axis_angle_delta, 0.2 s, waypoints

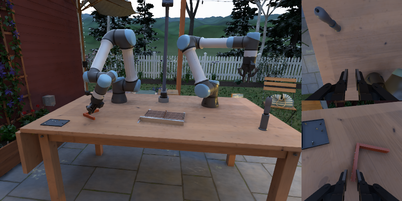R 526 -470 70, -28 -50 -82, -93 36 9, 20. L 337 573 290, -1 0 -100, -13 -99 0, 18. Camera 1563 51 470, -95 -11 -28, -12 99 1

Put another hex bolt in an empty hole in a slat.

right position: 2.8 -9.8 -0.2; rotation: -0.97 0.19 -0.16 13.3; gripper: 2.1
left position: 0.0 0.0 0.0; rotation: 0.76 0.65 -0.05 0.1
